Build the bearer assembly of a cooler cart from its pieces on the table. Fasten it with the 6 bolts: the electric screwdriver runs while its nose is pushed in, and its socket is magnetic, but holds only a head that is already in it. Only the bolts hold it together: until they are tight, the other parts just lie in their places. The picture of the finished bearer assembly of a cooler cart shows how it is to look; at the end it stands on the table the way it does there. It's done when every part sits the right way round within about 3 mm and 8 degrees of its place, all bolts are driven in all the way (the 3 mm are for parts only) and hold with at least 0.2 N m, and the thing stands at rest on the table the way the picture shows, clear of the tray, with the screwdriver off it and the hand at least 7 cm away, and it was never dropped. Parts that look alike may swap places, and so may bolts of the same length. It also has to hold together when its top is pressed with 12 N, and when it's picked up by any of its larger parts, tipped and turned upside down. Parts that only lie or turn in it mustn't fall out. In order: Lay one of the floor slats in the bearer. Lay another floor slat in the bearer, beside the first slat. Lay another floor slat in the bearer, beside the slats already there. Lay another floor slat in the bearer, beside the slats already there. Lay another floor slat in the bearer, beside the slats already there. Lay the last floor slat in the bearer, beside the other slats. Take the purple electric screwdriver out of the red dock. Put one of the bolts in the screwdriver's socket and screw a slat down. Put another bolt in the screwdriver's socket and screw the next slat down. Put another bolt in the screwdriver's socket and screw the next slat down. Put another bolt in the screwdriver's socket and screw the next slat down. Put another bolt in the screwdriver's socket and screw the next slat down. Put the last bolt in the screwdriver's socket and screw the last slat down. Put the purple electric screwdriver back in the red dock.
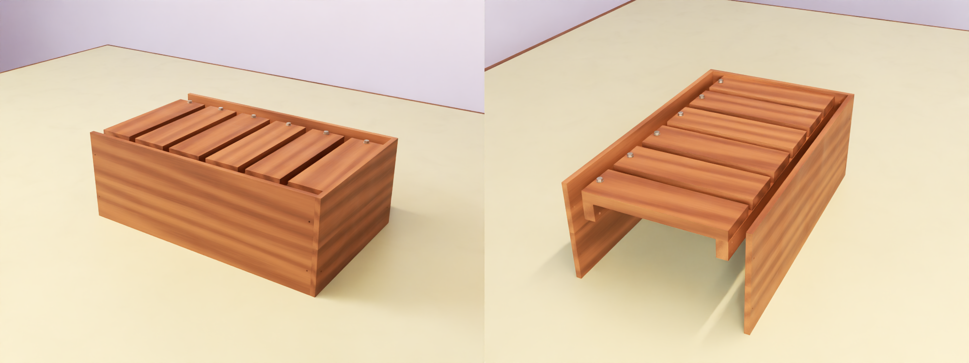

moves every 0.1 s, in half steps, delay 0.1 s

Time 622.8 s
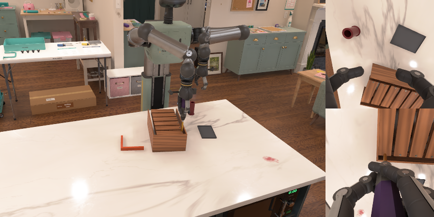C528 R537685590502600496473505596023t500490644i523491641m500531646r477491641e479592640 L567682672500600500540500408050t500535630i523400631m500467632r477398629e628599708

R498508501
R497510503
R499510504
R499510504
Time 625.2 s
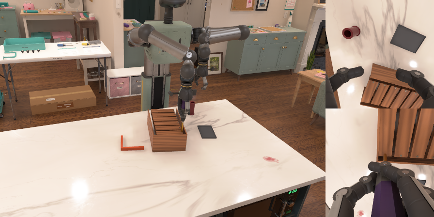C528 R537687590502600496473505596023t500490644i523491641m500531646r477491641e480593640 L567682672500600500540500408050t500535630i523400631m500467632r477398629e628599708

hold
hold
R497512503
hold
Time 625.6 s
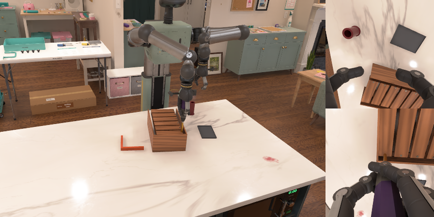C528 R537687590502600496473505596023t500490644i523491641m500531646r477491641e480593640 L566682672500600500540500408050t500535630i523400631m500467632r477398629e628599708

hold
R499512504
hold
hold
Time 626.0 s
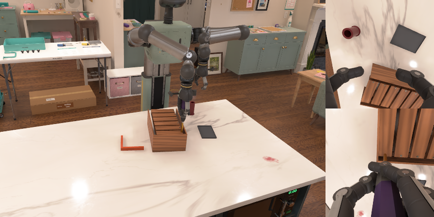C528 R537687590502600496473505596023t500490644i523491641m500531646r477491641e480593640 L566682672500600500540500408050t500535630i523400631m500467632r477398629e628599708

R497514503
hold
hold
hold
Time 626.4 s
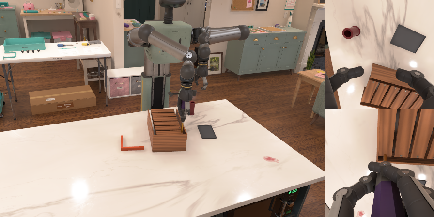C528 R537687590502600496473505596023t500490644i523491641m500531646r477491641e480594640 L567682672500600500540500408050t500535630i523400631m500467632r477398629e628599708

hold
hold
hold
hold
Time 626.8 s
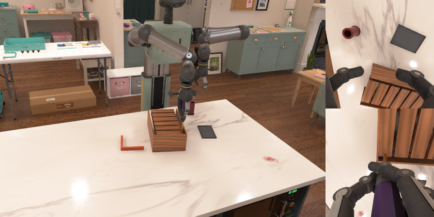C528 R537688590502600496473505596023t500490644i523491641m500531646r477491641e480594640 L567682672500600500540500408050t500535630i523400631m500467632r477398629e628599708

hold
R499512504
Ri500501500
hold
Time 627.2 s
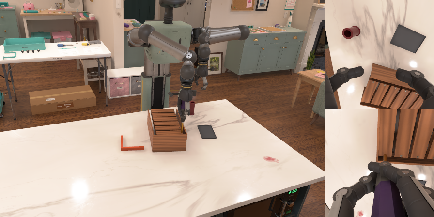C528 R537688590502600496472505596023t500490644i523490641m500531646r477491641e480594640 L566682672500600500540500408050t500535630i523400631m500467632r477398629e628599708

hold
hold
hold
R496508505
R496504505
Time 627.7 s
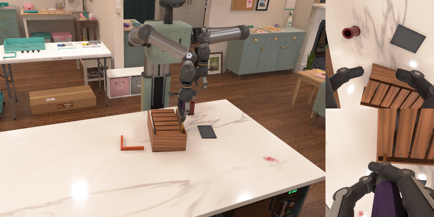C528 R537688590502600496473505596023t500490644i523491641m500531646r477491641e480594640 L567682672500600500540500408050t500535630i523400631m500467632r477398629e628599708

R499498504
R499488504
R497472503
R497460503
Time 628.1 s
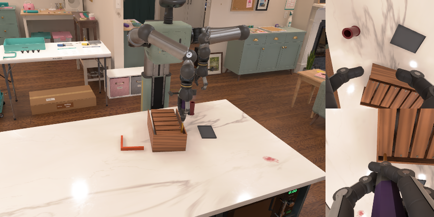C528 R537686590502600496473505596023t500490644i523491641m500531646r477491641e479593640 L567683671500600500540500408050t500535630i523400631m500467632r477398629e628599708

R497456503
R498470506
R499484504
hold
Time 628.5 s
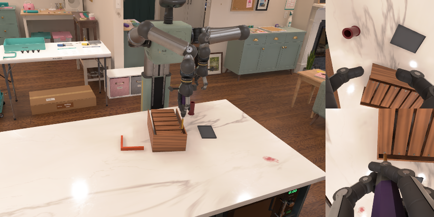C528 R536679590502600496473505596023t500490644i523491641m500531646r477491641e479589641 L566682672500600500540500408050t500535630i523400631m500467632r477398629e628599708

hold
hold
hold
hold
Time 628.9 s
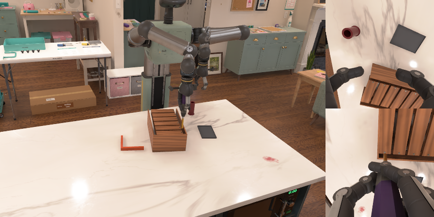C528 R536679590502600496473505596023t500490644i523491641m500531646r477491641e479589641 L567683671500600500540500408050t500535630i523400631m500467632r477398629e628599708

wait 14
Rr500501500
hold
hold
hold
hold
hold
Ri500501501
hold
hold
Ri500499500
hold
hold
hold
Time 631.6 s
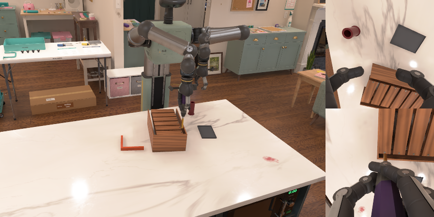C528 R536679590502600496473505596023t500490644i523491641m500531646r477491640e479589641 L567683671500600500540500408050t500535630i523400631m500467632r477398629e628599708

hold
Rr500501501
hold
hold
hold
hold
hold
hold
hold
hold
hold
hold
Ri500499499
hold
hold
hold
Ri500501500r500500499
hold
hold
Rr500501501
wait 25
R498494506 L501498502
R500492515 L510496501e503492505
R503488526 L521494500e508484515
R508484544 L540492498e514472529
R512482564 L561488493e518460543
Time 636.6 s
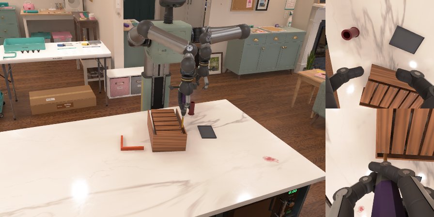C528 R537678592502600496473505596023t500490644i523491641m500531646r477491641e478587641 L569682671500600500540500408050t500535630i523400631m500467632r477398629e629597709

R518480580m500463485 L583482489e519448554
R518484591 L594482486e514446557
R519490596 L588484487e506452548
R519492596 L572486490e505470533
